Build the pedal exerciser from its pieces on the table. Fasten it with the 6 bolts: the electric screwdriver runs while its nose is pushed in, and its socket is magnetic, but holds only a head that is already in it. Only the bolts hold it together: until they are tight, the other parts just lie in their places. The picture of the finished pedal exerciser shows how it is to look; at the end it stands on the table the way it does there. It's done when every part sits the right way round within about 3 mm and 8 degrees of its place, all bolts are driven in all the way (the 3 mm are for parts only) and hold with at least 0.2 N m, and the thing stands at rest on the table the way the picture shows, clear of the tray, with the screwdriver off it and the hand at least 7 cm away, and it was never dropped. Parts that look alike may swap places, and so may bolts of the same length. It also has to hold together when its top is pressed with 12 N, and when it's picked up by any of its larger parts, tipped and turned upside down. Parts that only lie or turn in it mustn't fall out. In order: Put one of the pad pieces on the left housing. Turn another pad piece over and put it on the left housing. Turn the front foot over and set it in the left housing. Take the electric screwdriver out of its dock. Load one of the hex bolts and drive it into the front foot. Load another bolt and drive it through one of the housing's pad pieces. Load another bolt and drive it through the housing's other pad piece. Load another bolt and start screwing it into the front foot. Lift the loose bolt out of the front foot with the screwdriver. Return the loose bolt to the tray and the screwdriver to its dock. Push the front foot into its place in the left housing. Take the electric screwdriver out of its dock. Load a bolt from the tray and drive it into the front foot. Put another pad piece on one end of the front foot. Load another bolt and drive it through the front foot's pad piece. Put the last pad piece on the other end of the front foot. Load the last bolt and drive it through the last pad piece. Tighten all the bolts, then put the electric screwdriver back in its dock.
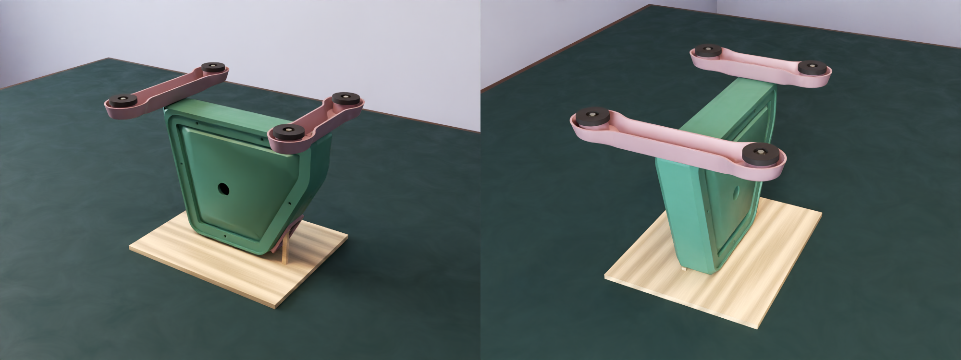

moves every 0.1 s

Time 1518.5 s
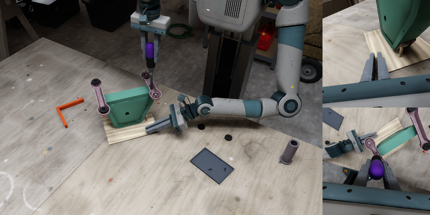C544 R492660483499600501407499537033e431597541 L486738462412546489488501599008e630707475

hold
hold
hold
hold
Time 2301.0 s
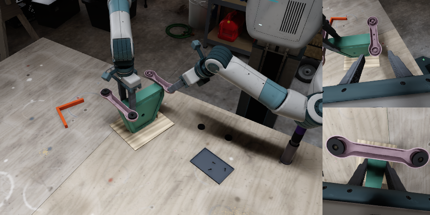C544 R469704464500600500433500575047e467616547 L517684474457578546572500569068e623660418

hold
hold
hold
hold
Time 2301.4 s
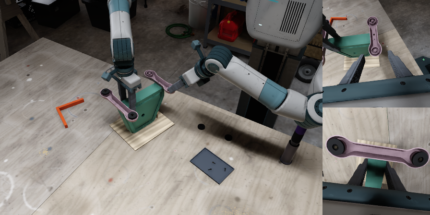C544 R469704464500600500433500575047e467616547 L517684474457578546572500569068e623660418

hold
hold
hold
hold
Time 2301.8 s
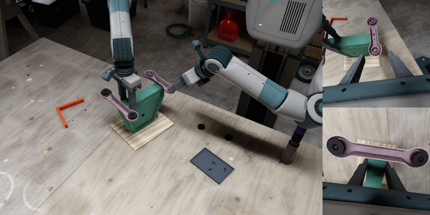C544 R469704464500600500433500575047e467616547 L517684474457578546572500569068e623660418

hold
hold
hold
hold
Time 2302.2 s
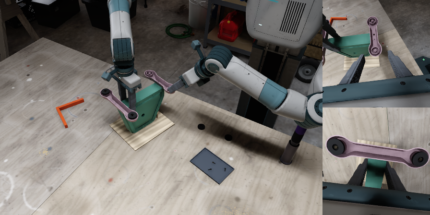C544 R469704464500600500433500575047e467616547 L517684474457578546572500569068e623660418

hold
hold
hold
hold
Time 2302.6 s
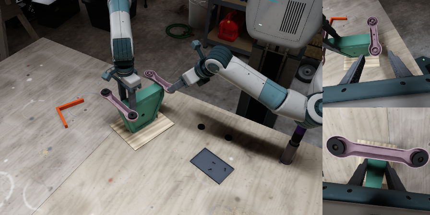C544 R469704464500600500433500575047e467616547 L517684474457578546572500569068e623660418

hold
hold
hold
hold
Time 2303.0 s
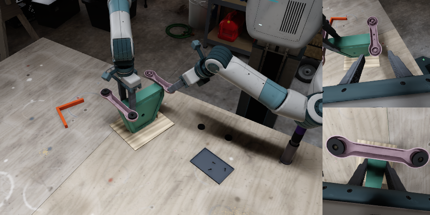C544 R469704464500600500433500575047e467616547 L517684474457578546572500569068e623660418

hold
hold
hold
hold
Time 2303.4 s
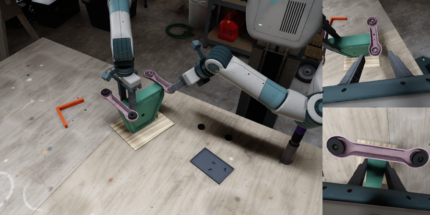C544 R469704464500600500433500575047e467616547 L517684474457578546572500569068e623660418

hold
hold
hold
hold
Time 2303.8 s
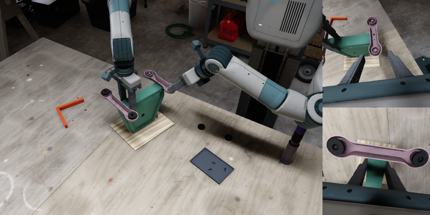C544 R469704464500600500433500575047e467616547 L517684474457578546572500569068e623660418

hold
hold
hold
hold
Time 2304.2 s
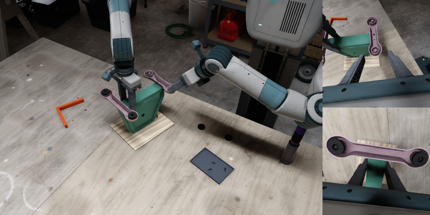C544 R469704464500600500433500575047e467616547 L517684474457578546572500569068e623660418

hold
hold
hold
hold
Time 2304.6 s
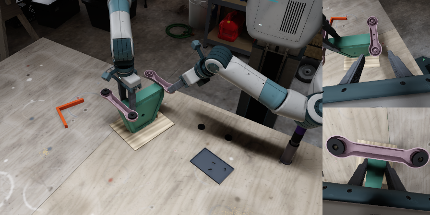C544 R469704464500600500433500575047e467616547 L517684474457578546572500569068e623660418

hold
hold
hold
hold
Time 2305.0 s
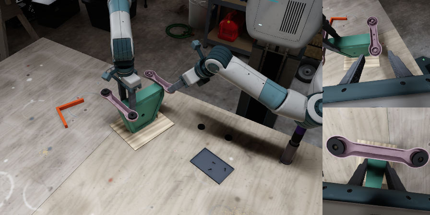C544 R469704464500600500433500575047e467616547 L517684474457578546572500569068e623660418

hold
hold
hold
hold
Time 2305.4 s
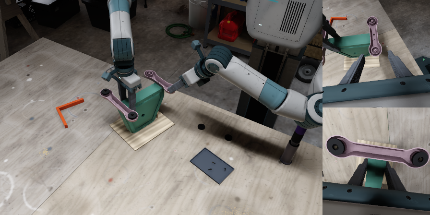C544 R469704464500600500433500575047e467616547 L517684474457578546572500569068e623660418

hold
hold
hold
hold
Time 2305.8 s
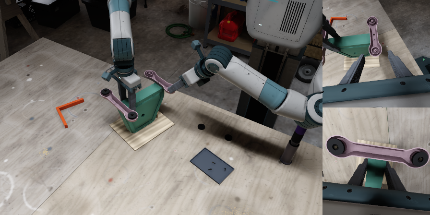C544 R469704464500600500434500575047e467616547 L517684474457578546572500569068e623660418

hold
hold
hold
hold
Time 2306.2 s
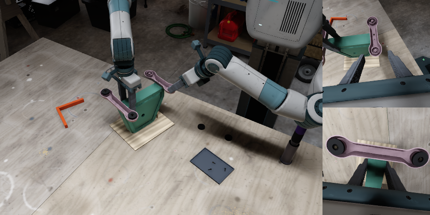C544 R469704464500600500433500575047e467616547 L517684474457578546572500569068e623660418

hold
hold
hold
hold
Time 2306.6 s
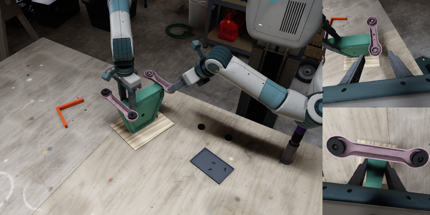C544 R469704464500600500433500575047e467616547 L517684474457578546572500569068e623660418

hold
hold
hold
hold
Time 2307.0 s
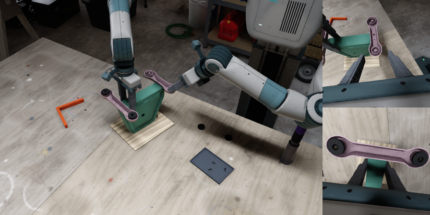C544 R469704464500600500433500575047e467616547 L517684474457578546572500569068e623660418

hold
hold
hold
hold
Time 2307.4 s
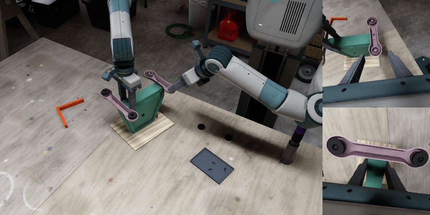C544 R469704464500600500433500575047e467616547 L517684474457578546572500569068e623660418

hold
hold
hold
hold
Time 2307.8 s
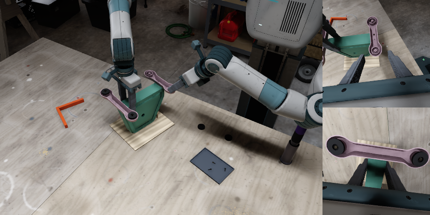C544 R469704464500600500434500575047e467616547 L517684474457578546572500569068e623660418

hold
hold
hold
hold
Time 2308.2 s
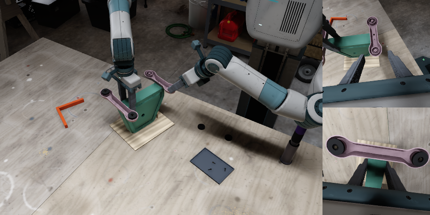C544 R469704464500600500433500575047e467616547 L517684474457578546572500569068e623660418

hold
hold
hold
hold
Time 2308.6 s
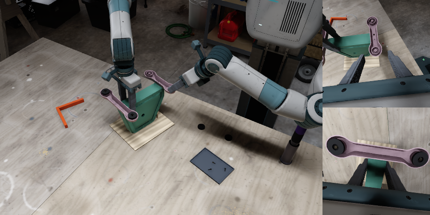C544 R469704464500600500433500575047e467616547 L517684474457578546572500569068e623660418

hold
hold
hold
hold
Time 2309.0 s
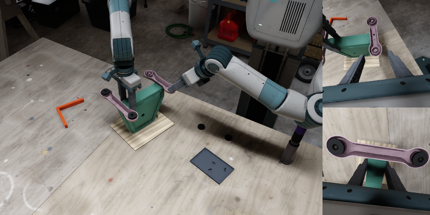C544 R469704464500600500434500575047e467616547 L517684474457578546572500569068e623660418

hold
hold
hold
hold
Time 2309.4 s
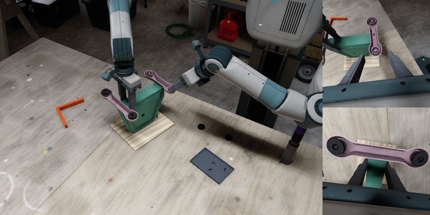C544 R469704464500600500433500575047e467616547 L517684474457578546572500569068e623660418

hold
hold
hold
hold
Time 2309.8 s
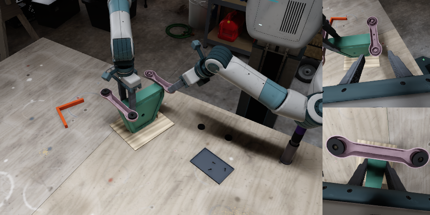C544 R469704464500600500433500575047e467616547 L517684474457578546572500569068e623660418

hold
hold
hold
hold
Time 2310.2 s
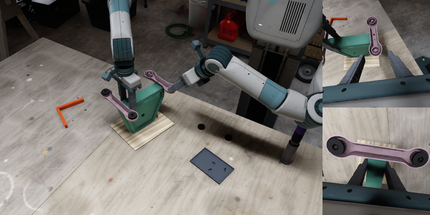C544 R469704464500600500433500575047e467616547 L517684474457578546572500569068e623660418

hold
hold
hold
hold
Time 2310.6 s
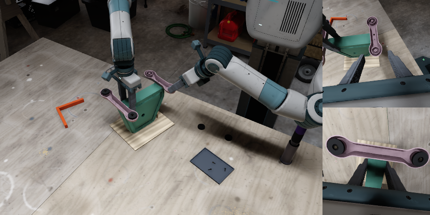C544 R469704464500600500433500575047e467616547 L517684474457578546572500569068e623660418

hold
hold
hold
hold
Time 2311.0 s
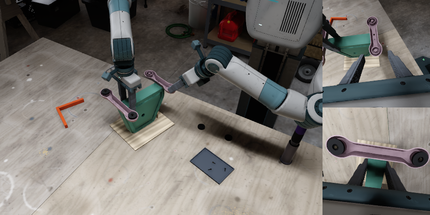C544 R469704464500600500433500575047e467616547 L517684474457578546572500569068e623660418

hold
hold
hold
hold
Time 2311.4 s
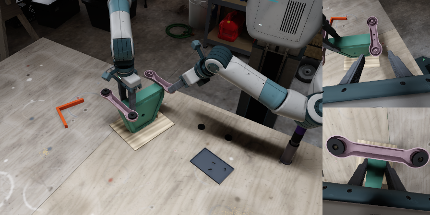C544 R469704464500600500433500575047e467616547 L517684474457578546572500569068e623660418

hold
hold
hold
hold
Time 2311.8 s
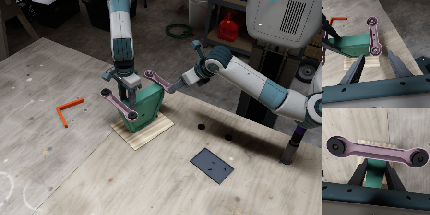C544 R469704464500600500433500575047e467616547 L517684474457578546572500569068e622660418

hold
hold
hold
hold
